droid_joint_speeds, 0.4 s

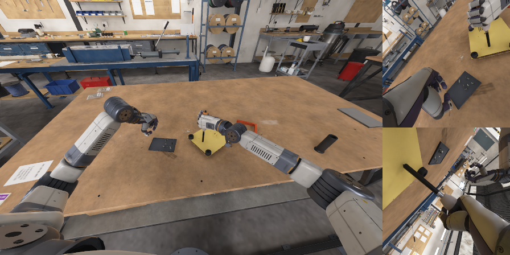R joints 62 24 -74 84 72 -7 -101, 692 74 174, 94 34 -5, -34 93 -11, 0, tips 35 64 103, 20 38 68, 5 37 68, -9 32 64, -22 31 61. L joints 30 47 -15 116 48 -88 20, 539 300 143, 0 0 -100, -98 17 0, 3, tips 17 -33 106, 18 -60 108, 6 -43 74, -10 -41 66, -21 -39 60. Torso joints 625. Base. Head 12 42. Camera 131 17 584, 73 15 -67, 20 -98 0

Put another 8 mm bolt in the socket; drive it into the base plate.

[-0.06, -0.01, 0.10, 0.03, -0.05, -0.08, -0.02, 1.00, 0.000, 0.000, 0.000, 0.000, 0.000, 0.000, 0.002, 0.000, -0.003, 0.000, 0.000, 0.000, 0.000, 0.000, -0.003, 0.00, 0.00, 0.00, 0.00, 0.00, 0.00, 0.00, 0.96, 0.000, 0.000, 0.000, 0.000, 0.000, 0.000, 0.000, 0.000, 0.000, 0.000, 0.000, 0.000, 0.000, 0.000, 0.000, 0.000, 0.000, 0.000, 0.000, 0.00, 0.00]
